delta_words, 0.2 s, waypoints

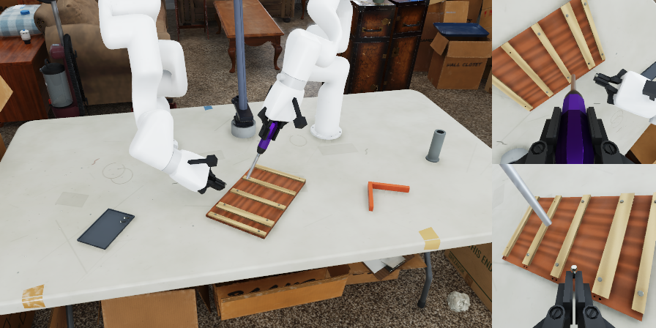R -90 777 1034, 77 62 15, -12 37 -92, 2. L 69 611 1067, -36 93 -10, -78 -36 -51, 27. Camera 861, 0 56 83, 100 0 0

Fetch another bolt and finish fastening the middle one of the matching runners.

R right 30 down 5 away 10 tipnear 13 ccw 10 tipright 7 close 1 L up 1 cw 1 close 26
